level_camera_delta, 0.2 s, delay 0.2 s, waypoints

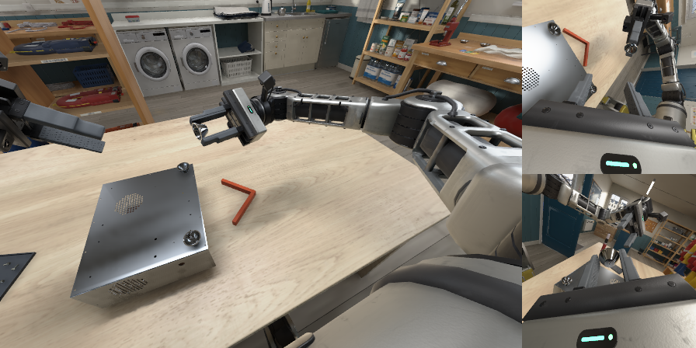R -113 196 315, -76 -6 -65, -50 -58 64, 35. L -265 171 250, 78 58 25, 63 -67 -39, 58. Base. Head -25 45. Camera 498, 0 71 71, 100 0 0

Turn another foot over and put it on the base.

R452506487491501512498 L508507500495496492500 B500500500 E503501
